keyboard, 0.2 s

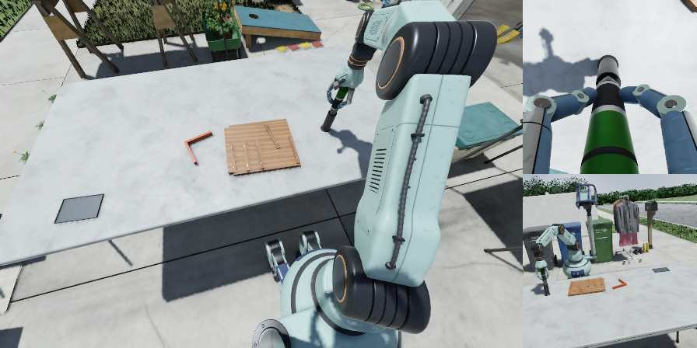R 315 493 601, -1 100 1, -23 -2 97, 28, tips 0 -24 146, 20 9 146, -16 12 146. Base. Head -14 62. Camera 650, 0 88 47, 100 0 0

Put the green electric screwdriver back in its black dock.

> f3 s1 x15
